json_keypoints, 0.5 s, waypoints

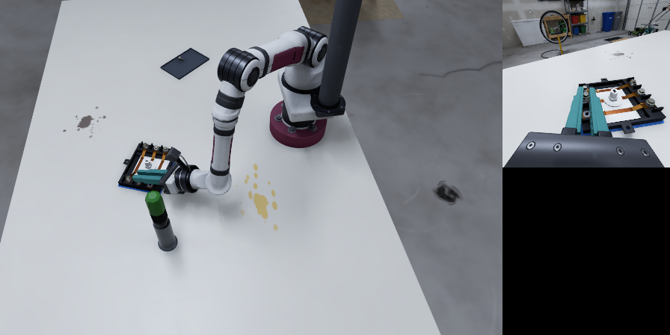R 463 154 806, 83 -44 -34, -51 -85 -14, 10. Camera 275 837 1661, -10 -61 -78, -99 15 1
{"arm": {"points": [363.4, 206.7, 846.0, 470.8, 166.5, 807.7, 455.6, 141.0, 803.4]}}

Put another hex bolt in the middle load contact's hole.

{"arm": {"points": [363.5, 213.8, 839.1, 468.5, 165.3, 805.4, 458.3, 147.9, 804.5]}}
